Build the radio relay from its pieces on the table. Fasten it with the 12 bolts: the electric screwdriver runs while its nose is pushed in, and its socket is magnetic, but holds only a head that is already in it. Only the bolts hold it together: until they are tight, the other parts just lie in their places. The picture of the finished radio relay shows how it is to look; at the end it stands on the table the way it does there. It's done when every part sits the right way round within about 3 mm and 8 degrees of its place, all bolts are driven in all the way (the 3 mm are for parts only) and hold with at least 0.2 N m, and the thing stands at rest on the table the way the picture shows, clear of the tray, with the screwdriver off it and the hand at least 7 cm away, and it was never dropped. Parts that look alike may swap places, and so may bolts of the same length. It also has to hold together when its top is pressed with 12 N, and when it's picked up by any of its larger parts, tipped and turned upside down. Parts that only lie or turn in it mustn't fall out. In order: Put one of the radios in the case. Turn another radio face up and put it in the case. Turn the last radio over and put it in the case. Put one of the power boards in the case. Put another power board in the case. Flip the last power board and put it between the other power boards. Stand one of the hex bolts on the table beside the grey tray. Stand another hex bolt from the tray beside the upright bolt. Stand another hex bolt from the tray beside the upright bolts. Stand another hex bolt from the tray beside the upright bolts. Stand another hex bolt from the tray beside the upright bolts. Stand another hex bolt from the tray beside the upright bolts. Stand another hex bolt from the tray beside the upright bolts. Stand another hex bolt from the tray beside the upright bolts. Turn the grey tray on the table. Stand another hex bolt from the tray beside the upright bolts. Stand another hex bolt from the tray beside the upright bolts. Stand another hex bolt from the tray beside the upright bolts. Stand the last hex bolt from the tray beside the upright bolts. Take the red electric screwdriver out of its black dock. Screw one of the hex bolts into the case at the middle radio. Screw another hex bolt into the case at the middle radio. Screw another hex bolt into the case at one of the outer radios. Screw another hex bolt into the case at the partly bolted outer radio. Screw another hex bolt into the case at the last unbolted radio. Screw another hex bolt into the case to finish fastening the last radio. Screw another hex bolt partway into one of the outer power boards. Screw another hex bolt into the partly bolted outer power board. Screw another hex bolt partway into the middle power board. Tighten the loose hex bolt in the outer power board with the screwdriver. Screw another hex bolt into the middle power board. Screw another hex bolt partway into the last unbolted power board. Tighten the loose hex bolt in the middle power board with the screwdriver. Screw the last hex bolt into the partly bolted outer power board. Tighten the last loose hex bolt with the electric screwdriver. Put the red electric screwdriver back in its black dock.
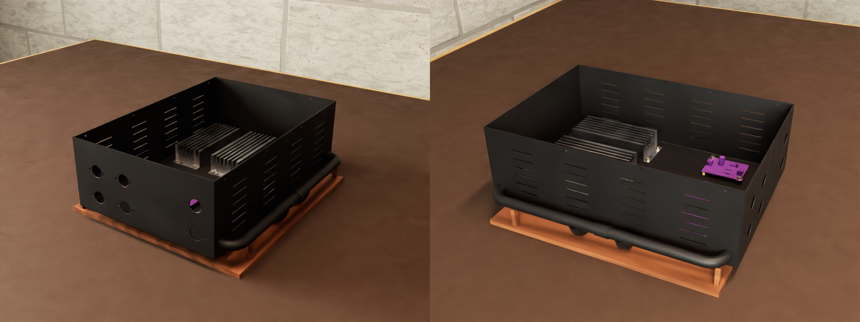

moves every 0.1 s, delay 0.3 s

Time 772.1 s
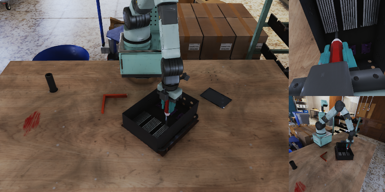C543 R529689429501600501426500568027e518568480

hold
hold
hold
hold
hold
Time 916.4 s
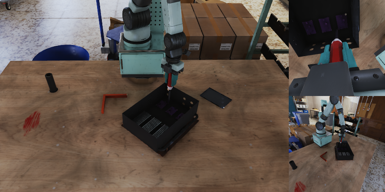C543 R535684469500600500427500568027e517552501

R499501502
R500501501
hold
hold
hold
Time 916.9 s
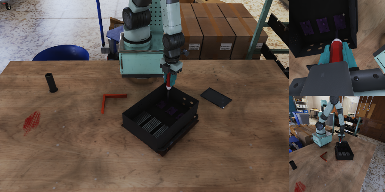C543 R534685470500600500427500568027e517553501

hold
hold
hold
hold
R500499499
R498499498501500499500
R498499498
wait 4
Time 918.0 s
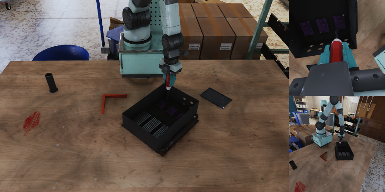C543 R533685470501600501427500568027e516553500

hold
hold
hold
hold
R500500502499500500500
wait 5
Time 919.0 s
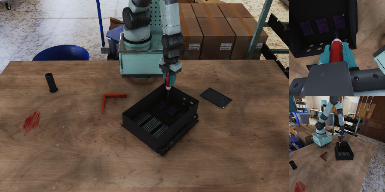C543 R533685470501600500427501568027e516553500

R500499500
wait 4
R500500500
hold
R500500500
R500500500
hold
R500500500
R500500500
R500501500
hold
hold
R500500500
hold
R500500500
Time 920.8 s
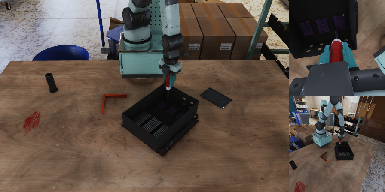C543 R533686470501600500427501568027e517553500

R500500500
hold
R500500500
R500500500
hold
R500500500
hold
R500500500
hold
hold
hold
hold
hold
hold
R500500500
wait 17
R500500499
hold
hold
hold
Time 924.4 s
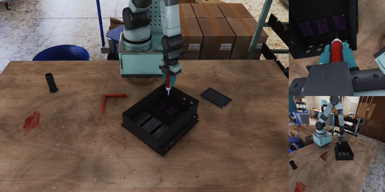C543 R533687470501600500427501568027e517553499

hold
hold
Re503500501
hold
hold
hold
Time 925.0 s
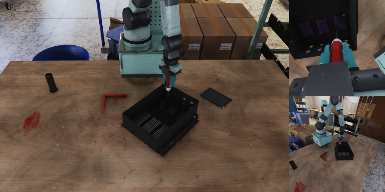C543 R533687470500600500427500568027e517554499

hold
hold
R500500499
hold
hold
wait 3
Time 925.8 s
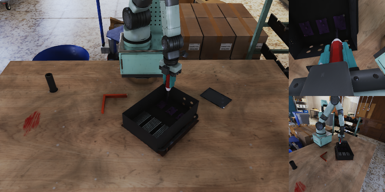C543 R533687470501600500427500568027e517554499

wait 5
R500501500
R500502500
R500503500
hold
hold
R500502500
R500503500
hold
hold
hold
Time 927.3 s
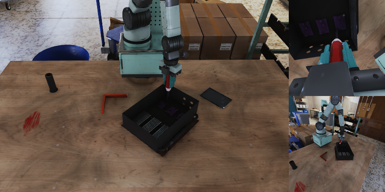C543 R533687470500600500427500568027e518554499

R500503500
hold
hold
hold
hold
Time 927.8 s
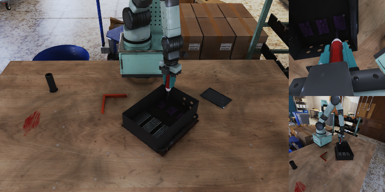C543 R533688470500600500427500568027e518554499

R500503499
hold
hold
R500503500
hold
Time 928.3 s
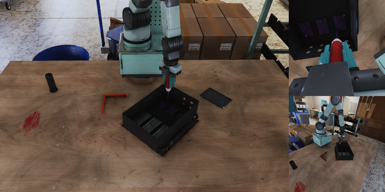C543 R533688470500600500427500568027e518554498

hold
hold
hold
R500503500
hold
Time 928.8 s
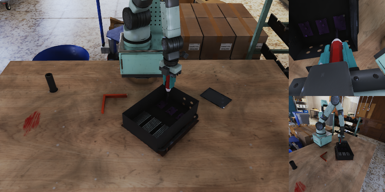C543 R533688470500600500427500568027e518554498

hold
hold
hold
R500503500
hold
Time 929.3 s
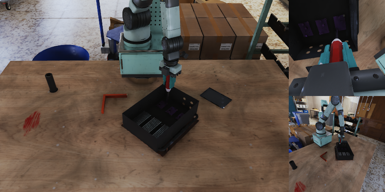C543 R533688470500600500427500568027e518554498

hold
R500503500
hold
hold
hold
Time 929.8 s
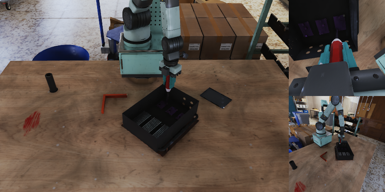C543 R533688470500600500427500568027e518555498

hold
hold
hold
Re513502504
hold
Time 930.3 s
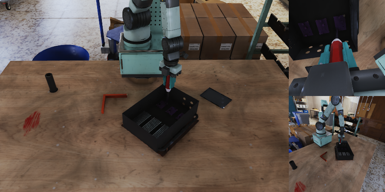C543 R533688470500600500426500567027e518555498

hold
R500501500
hold
R500501500
R500501499
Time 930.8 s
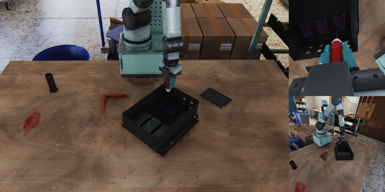C543 R533688470500600500427500568027e521555500

hold
R500501500
R500500500
hold
hold
hold
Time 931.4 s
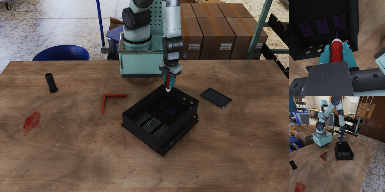C543 R533688470500600500427500568027e521554500

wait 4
R500502500
hold
R500503500
hold
hold
hold
R500503499
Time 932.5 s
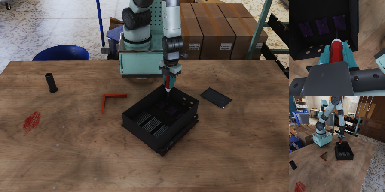C543 R533688470500600500427500568027e521554500

hold
hold
hold
R500503500
hold
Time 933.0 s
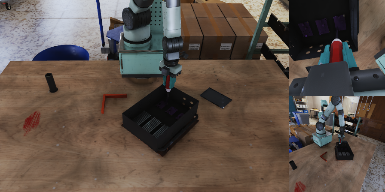C543 R533688470500600500427500568027e521555500

hold
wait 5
Re504502499
hold
R500502500
R500499500
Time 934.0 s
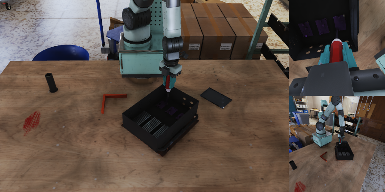C543 R533688470500600500427500568027e521555500

R500497499
R500496499
R500495500
R500493500
R500494500
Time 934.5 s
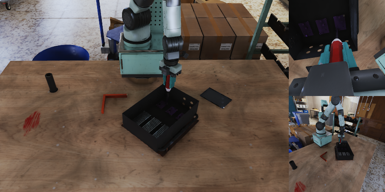C543 R533688470500600500427500568027e522554501

hold
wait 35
R500498500
R500489500
R500477501
R500466501
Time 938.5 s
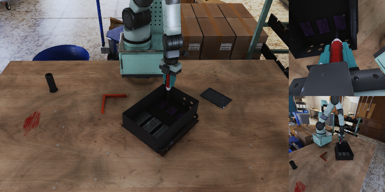C543 R533686470501600500427501568027e521553502

R500460500
R502459500
R505462502500499500500
R512468503500496500500
R518473503500495500500
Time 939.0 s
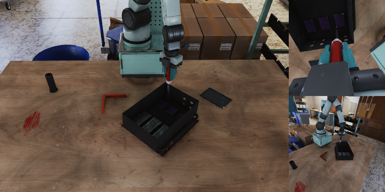C543 R533676470501600500427501568027e516547512

R525480505500493500500
R530486507500492500500
R536492508500490500500
R542496509500488500500
R547499514500487500500
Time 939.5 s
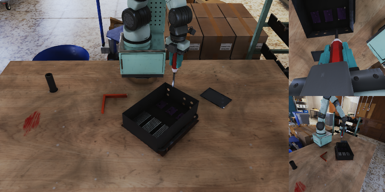C543 R540658471501600499422501563027e510543523

R552500518500485500500
R552499524500485500500
R549499527500486500500
R549499530500486500500
R547500530501486500500
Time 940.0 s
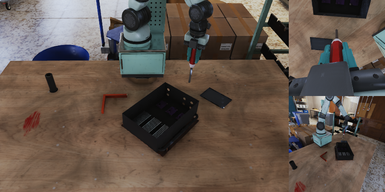C543 R562656477500600499411500545027e518545522

R546505533501487500500
R544511536500487500500
R538518537500487499500
R535523538500488499500
R532527538500489500500
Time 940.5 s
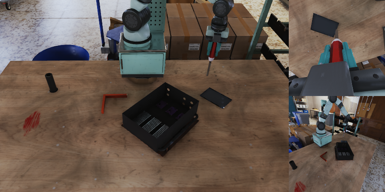C543 R587657492499600500402499521027e530549523

R530530539500490500500
R528531537500490500500
R526530535500491499500
R524528530500492499500
R522526526500493500500
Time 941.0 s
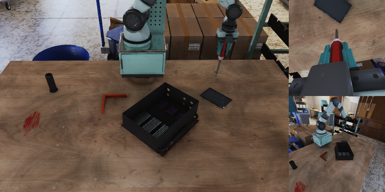C543 R605669512499600500400499501027e545558526

R516523519500495500500
R510521514500497500500
R504520507500498499500
R501518503
R499511500
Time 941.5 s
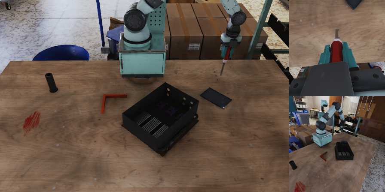C543 R617684527499600499401499487027e559568531

hold
R500500500
hold
hold
hold
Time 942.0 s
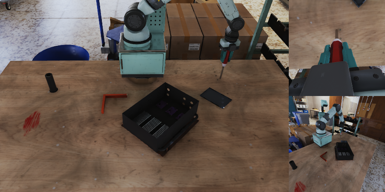C543 R618691529500600500401500485027e562573532

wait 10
R498499500
R496499500
R494500500
R494500499
R494500499
R494499500
hold
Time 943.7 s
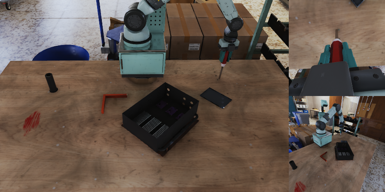C543 R616691529500600500401500485027e562572532

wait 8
R500500500
hold
R500501500
hold
hold
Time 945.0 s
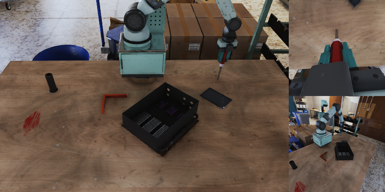C543 R614692529500600500401500485027e561571532

R500500500
hold
hold
R500500500
hold
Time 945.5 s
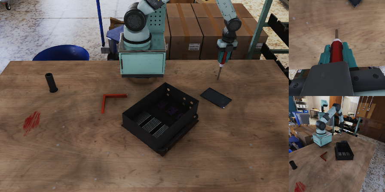C543 R614692529500600500401500485027e561571532

R500501500
hold
hold
hold
R500500500
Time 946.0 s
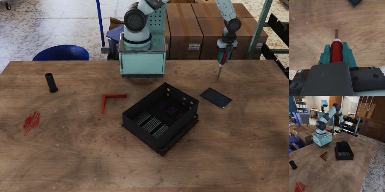C543 R614693529500600500401500485027e561571532

hold
hold
R500501500
hold
R500500500
hold
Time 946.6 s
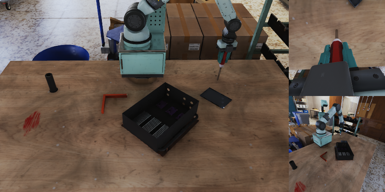C543 R614693529500600500401500485027e561572532

hold
hold
hold
Re501501507
hold
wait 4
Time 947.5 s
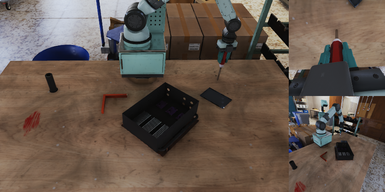C543 R614693529500600500401500485027e562572533

hold
hold
hold
hold
hold
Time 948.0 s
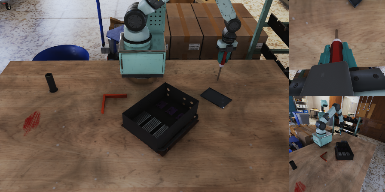C543 R614693529500600500401500485027e562572533

hold
hold
hold
hold
hold
hold
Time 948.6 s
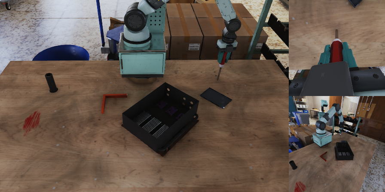C543 R614693529500600500401500485027e562572533

hold
hold
hold
hold
hold
hold
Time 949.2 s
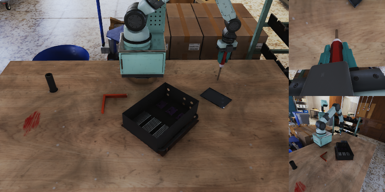C543 R614693529500600500401500485027e562572533

hold
hold
hold
hold
hold
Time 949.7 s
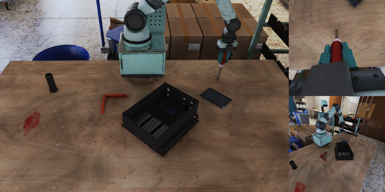C543 R614693529500600500401500485027e562572533

R500499499
R500493499
R499486497500501500500
R497481493500502500500
R494481488500503500500
R491480483500504500500
R488477477500505500500
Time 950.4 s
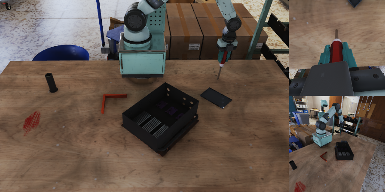C543 R614690528500600500401500486027e560570533

R485473471500507500500
R481470465500508500500
R479468463500508500500
R478466461500509500500
R478466461500509501500
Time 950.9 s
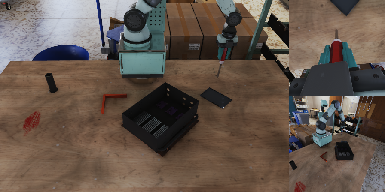C543 R609679518500600500400500494027e552563529

R476469461500510501500
R472474462500510500500
R468480462500511500500
R463486462500512500500
R460492463500512500500
